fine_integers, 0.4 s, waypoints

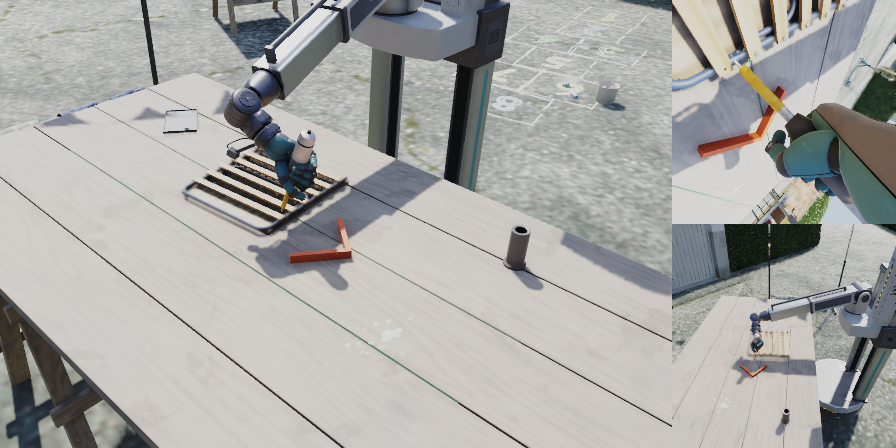R 747 345 118, 44 81 -39, -85 23 -47, 0, tips 36 65 101, 19 32 74, 5 29 74, -8 26 69, -21 27 70. Base. Camera 1573 1208 853, -61 -56 -56, -68 73 1
74682,34521,11799,-14355,13767,3508,0,3644,6538,10141,1904,3151,7354,520,2852,7406,-829,2572,6937,-2056,2702,6966,0,0,0

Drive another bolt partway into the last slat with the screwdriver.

75390,34857,11716,-14399,13812,3500,0,3464,6826,9983,1951,3047,6557,620,2952,7306,-897,2875,5327,-1672,2791,5358,0,0,0
